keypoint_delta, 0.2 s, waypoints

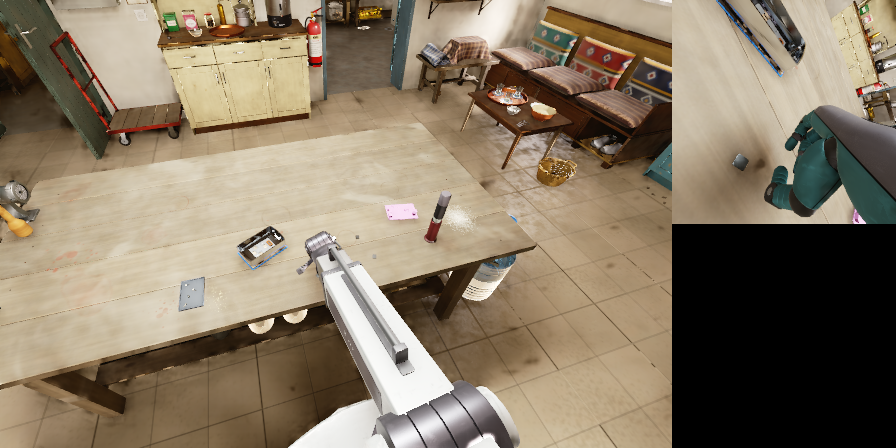R -47 865 625, 33 94 5, -51 13 85, 9, tips 17 28 104, 18 67 105, 6 36 87, -8 31 78, -19 33 70. Base. Camera 904, 0 73 68, 100 0 0

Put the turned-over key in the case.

R522500514460513495464509488t500499501i499500500m500500500r500500499l500500500 B501499500
